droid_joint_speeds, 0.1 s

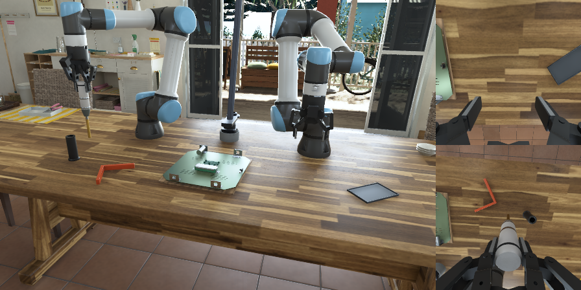R joints -29 -15 105 90 90 -32, 458 -484 1092, 0 0 -100, 6 -100 0, 35. L joints -16 -19 127 109 90 -16, 419 381 961, 1 0 -100, 0 100 0, 85. Camera 1522 347 1338, -90 -24 -37, -26 96 1

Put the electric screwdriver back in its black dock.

[-0.49, 0.05, -0.09, -0.05, 0.02, -0.38, 0.73, 0.00, 0.00, 0.00, 0.00, 0.00, 0.00, 0.00]
